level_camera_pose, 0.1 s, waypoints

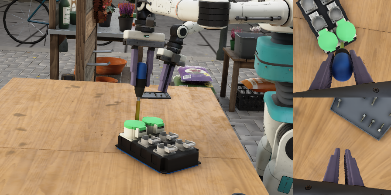R 100 541 2043, -22 94 -26, 83 32 46, 11. L 2 395 1558, -3 98 -20, -95 -9 -30, 36. Base. Camera 1363, 2 27 96, 100 -6 0
R525635761478594474583532546011 L500599639497598480405491470036 B500500500

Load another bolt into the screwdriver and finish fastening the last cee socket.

R525637770490597478593517533011 L500598640498598481405492469000
